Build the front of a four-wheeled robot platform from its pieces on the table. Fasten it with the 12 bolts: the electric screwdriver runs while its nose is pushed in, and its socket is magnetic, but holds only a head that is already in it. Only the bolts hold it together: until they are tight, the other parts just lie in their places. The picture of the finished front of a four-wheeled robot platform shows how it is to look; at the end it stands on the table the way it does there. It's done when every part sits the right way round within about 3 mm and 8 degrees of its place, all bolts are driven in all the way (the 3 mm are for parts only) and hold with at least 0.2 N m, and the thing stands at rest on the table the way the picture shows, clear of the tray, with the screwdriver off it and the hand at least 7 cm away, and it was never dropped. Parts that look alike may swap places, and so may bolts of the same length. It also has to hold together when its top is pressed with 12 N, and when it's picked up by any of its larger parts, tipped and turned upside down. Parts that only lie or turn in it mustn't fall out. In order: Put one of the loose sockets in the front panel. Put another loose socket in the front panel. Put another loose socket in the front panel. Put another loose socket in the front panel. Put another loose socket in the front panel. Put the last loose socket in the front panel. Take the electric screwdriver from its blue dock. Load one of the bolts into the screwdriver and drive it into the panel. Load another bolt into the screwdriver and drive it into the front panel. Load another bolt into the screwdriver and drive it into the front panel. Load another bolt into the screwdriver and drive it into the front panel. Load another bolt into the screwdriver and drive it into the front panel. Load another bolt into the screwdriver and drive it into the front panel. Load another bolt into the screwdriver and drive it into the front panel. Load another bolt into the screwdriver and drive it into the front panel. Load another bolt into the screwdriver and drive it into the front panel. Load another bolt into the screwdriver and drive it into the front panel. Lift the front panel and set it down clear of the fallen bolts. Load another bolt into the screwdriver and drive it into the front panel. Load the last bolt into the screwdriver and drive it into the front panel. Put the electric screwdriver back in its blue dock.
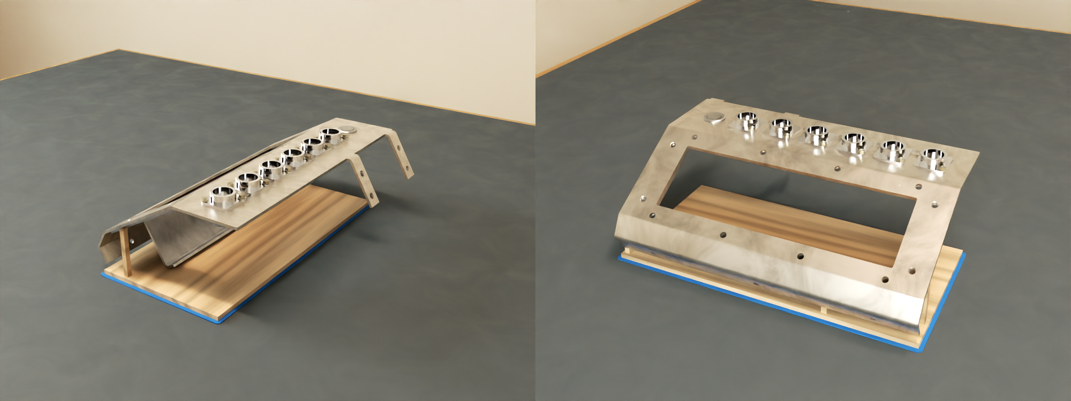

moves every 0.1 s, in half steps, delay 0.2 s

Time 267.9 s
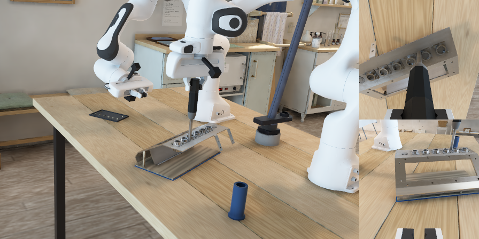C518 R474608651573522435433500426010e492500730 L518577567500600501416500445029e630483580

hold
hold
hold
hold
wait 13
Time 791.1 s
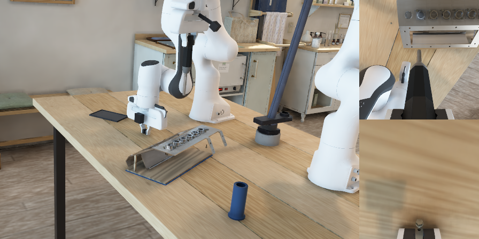C518 R478647648500600499574500433007e514497681 L512548604499600502446501416028e630483578

hold
hold
hold
hold
hold
hold
R501500501
R503500503
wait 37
R500500500500500500493
hold
hold
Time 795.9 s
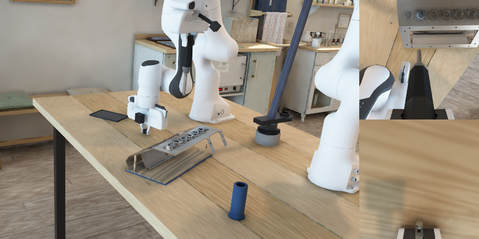C518 R479647648500600499574500433007e514497681 L512548604499600502446501416028e630483578

hold
hold
hold
hold
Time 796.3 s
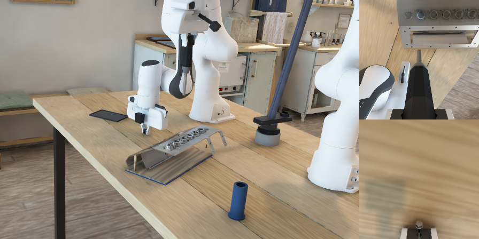C518 R479647648500600499574500433002e514497681 L512548604499600502446501416028e630483578

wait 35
R500490500 L500498503
R500478500 L496498507
R501454499497508494500 L492498514
R503432500491518486500 L491498519
R501432499485534475500 L488498525
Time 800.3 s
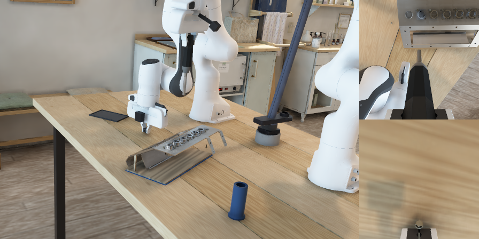C518 R479644648500600499574499432002e517494685 L511548605499600502446501416028e628483577

R504450496479548464500 L484498529
R508460491477556451500 L480500533
R508458488478560444500 L475500539
R507454487482560440500 L472500545500500500500
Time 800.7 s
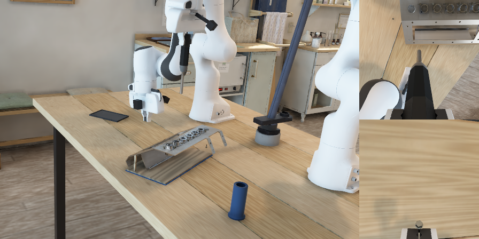C518 R479632648514598487555481419002e520489696 L509548609499600502446501416028e625484576

R508454488485556434500 L472500548
R507454490489552430500 L472500545
R505454491493548425500 L471500544500500500500
R504452493498544422500 L469498545
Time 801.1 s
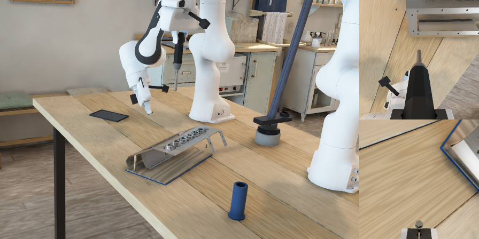C518 R481623646542583462503457410002e520487702 L504548618499600501446500416028e616486574

R505454494501538419500 L469500545
R508452491502532418500 L471500541
R512452490504528416500 L475502536
R522460479503518432500 L483506528e466518499
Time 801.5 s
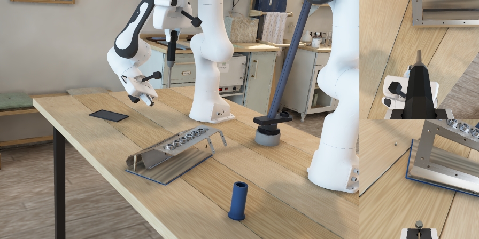C518 R483614644563553443453469418002e513489704 L497548628499600501446500416028e605490573

R537476466500508459500 L492514517
R542486460499502483500 L496516507
R535492467500502494500 L499512504500500500500
R520496481 L500506500
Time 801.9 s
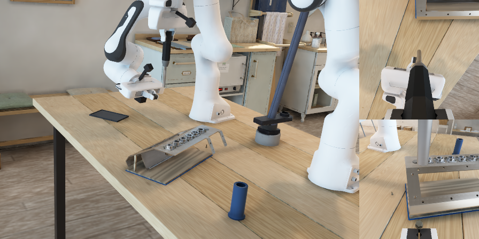C518 R489605638573522435433499425002e507492702 L493550634499600501446500416028e598494573

hold
hold
hold
hold
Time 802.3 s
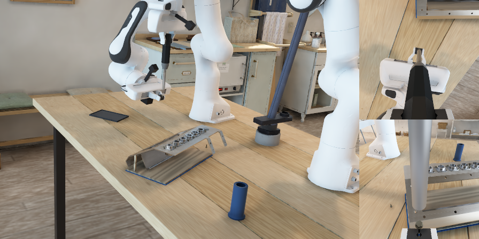C518 R493605635572521434433499426002e509491701 L493552634499600501446500416028e597494573

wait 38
L500506503
L500516503
L499520504
L497518503
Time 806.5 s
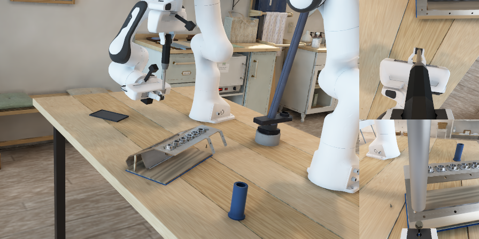C518 R493605635572521434433499426002e509491701 L493553635499600501446500416028e597494573

L497510503
R500498500
L500498500
hold
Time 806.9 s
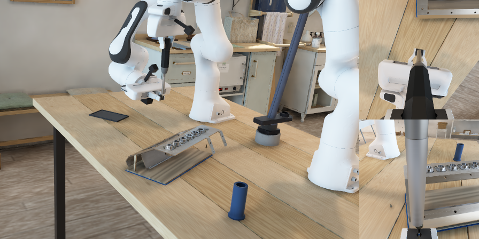C518 R493605635572521434433499426002e509491701 L493556635499600501446500416028e596495573

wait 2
L500500500
hold
L500502500
L500504497
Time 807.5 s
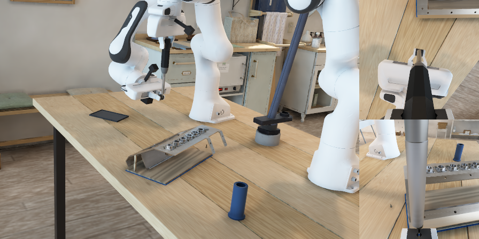C518 R493604635572521434433499426002e509491701 L493556635499600501446500416028e596495573

L500504497
hold
L500502500
hold
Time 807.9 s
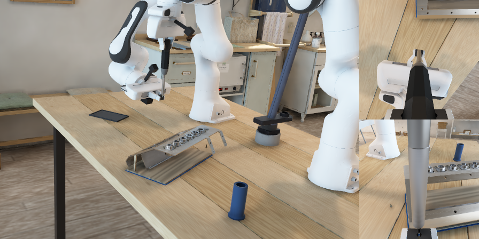C518 R493605635572521434433500426002e509491701 L493557635499600501446500416028e596495573

hold
hold
hold
hold
L500500500
L499498499
hold
hold
L500500500
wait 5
L500500500500502500500
L500500500500522500500
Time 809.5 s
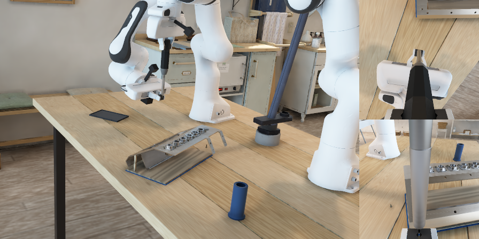C518 R493604635572521434433499426002e509491701 L493557635499600501446500416028e596495573

L500500500500546500500
L500500500500566500500
L500500500500576500500
L500500500500578500500
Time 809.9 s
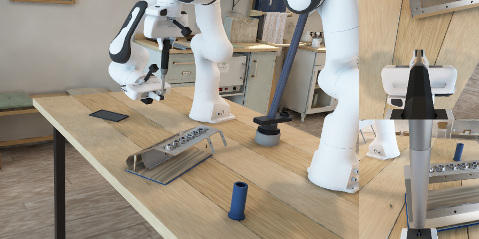C518 R493604635572521434433499426002e509491701 L493557635499600501428500431028e596495572

L500500500500578500500
L500498500501578501500
L501498501503572500500
L499498499501534499500
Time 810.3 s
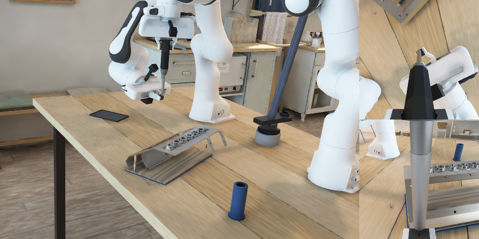C518 R493604635572521434433499426000e509491701 L493558635500600501401500483028e594496570

L500500500501494499500
L501500501501484499500
hold
hold
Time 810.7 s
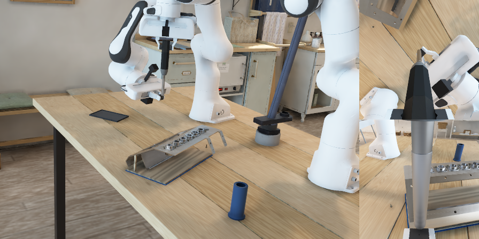C518 R493604635572521434433499426000e509491701 L493558634501600501400501501028e594496569

R500500500 L500498500501498499500
hold
hold
hold
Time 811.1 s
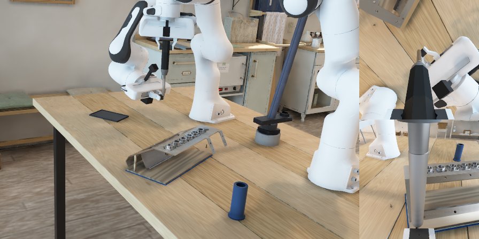C518 R493604635572521434433499426000e509491701 L493558635502600502400502499028e593497570

hold
L500498500499502501500
R500500500500500500514
R500500500500500500510
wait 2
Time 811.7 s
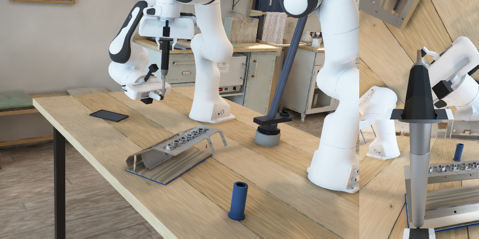C518 R493604635572521434433499426002e509491701 L493558634501600501400501500028e593497570

hold
hold
hold
hold
